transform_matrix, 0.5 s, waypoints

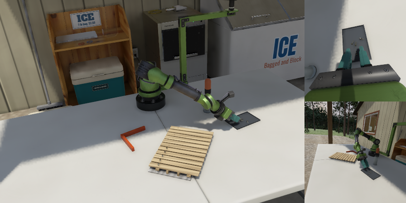R 366 327 800, -14 74 -66, 98 19 -1, 26. Camera 1477 -346 1622, -85 20 -49, 27 96 -8
matrix: -0.119 0.982 -0.145 0.366 0.648 0.188 0.738 0.327 0.752 -0.006 -0.659 0.800; gripper: 0.026

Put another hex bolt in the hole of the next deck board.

matrix: -0.092 0.982 -0.165 0.368 0.481 0.189 0.856 0.321 0.872 0.000 -0.490 0.800
